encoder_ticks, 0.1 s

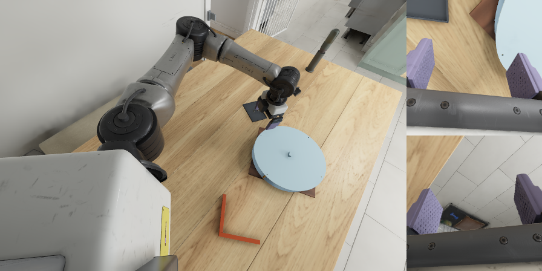R joints 76 68 -76 133 87 -94 -30, 376 -293 161, 0 0 -100, 100 7 0, 94. L joints 87 75 -97 110 -94 81 -135, 447 428 108, 0 0 -100, 17 -99 0, 94. Torso joints 487. Base. Camera 165 66 619, 4 49 -87, 100 -8 0
2915,2825,1181,3559,3036,980,1705,94,3041,2898,941,3296,975,2966,512,94,487,0,0,2048

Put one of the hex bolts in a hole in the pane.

2915,2825,1181,3559,3036,980,1705,94,3024,2952,945,3269,975,2952,448,94,487,0,0,2048
